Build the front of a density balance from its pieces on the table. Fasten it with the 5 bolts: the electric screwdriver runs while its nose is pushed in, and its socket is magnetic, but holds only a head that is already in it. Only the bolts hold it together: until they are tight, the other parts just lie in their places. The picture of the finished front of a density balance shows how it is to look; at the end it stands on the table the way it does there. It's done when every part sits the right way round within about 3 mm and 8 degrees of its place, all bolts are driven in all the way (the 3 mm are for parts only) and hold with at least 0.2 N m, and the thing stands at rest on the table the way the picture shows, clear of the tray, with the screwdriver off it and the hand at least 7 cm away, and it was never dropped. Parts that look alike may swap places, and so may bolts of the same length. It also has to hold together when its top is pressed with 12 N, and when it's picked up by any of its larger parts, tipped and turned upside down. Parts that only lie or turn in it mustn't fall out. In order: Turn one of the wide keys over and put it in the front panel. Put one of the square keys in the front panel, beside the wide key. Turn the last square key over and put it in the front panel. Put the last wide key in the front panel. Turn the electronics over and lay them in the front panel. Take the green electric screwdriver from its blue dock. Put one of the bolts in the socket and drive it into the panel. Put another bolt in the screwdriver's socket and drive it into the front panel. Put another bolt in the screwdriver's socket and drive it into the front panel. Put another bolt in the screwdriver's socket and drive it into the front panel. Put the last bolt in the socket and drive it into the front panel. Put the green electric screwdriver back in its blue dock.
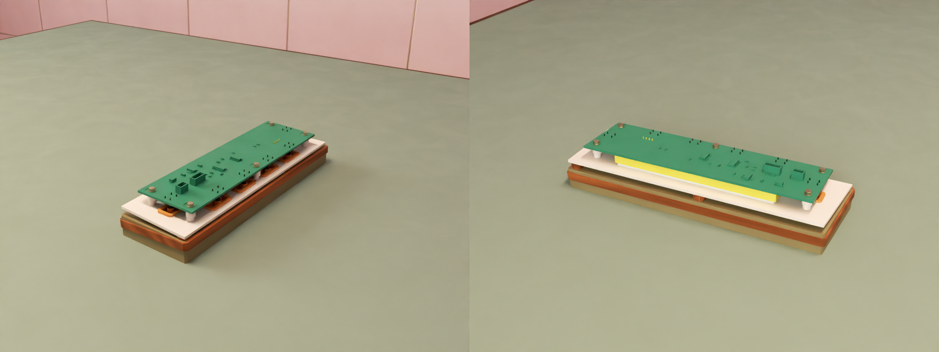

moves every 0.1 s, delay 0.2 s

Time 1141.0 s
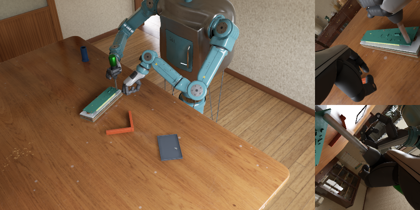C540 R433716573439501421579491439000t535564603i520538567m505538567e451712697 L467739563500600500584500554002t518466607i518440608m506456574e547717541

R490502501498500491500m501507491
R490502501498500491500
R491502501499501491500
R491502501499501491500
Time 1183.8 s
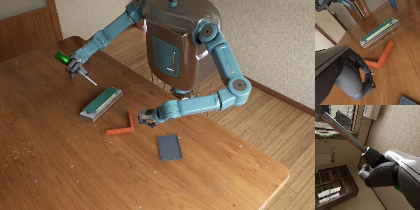C540 R403681518463517409552422464000t535564603i520538567m505538566e419703640 L488736503490597520591517463000t518461606i520449608m507455563e581685498

L488494506509483502500
L488493506509483502500
L488493506509483503500
Ri501509490m500508492 L488494505509483503500
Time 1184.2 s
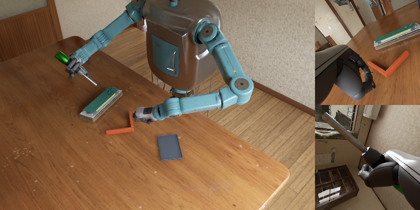C540 R403681518463517409552422464000t535564603i520538567m505538566e419703640 L482733505481594529597523490000t518461606i520449608m507455563e584684498

L488494505508483502500
L488493506508483502500
Rm501508492 L487493507509483503500
L488493507509483503500
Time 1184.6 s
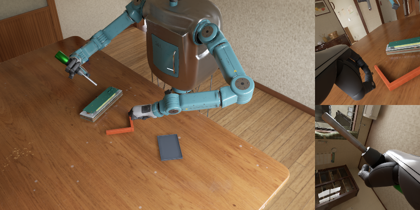C540 R403681518463517409552422464000t535564603i520538567m505538566e419703640 L476730508469589534595526518000t518461606i520449608m507455563e585683498

L488492507509483502500
L488493507509483502500
L488494507509482503500
L488495506509482503500
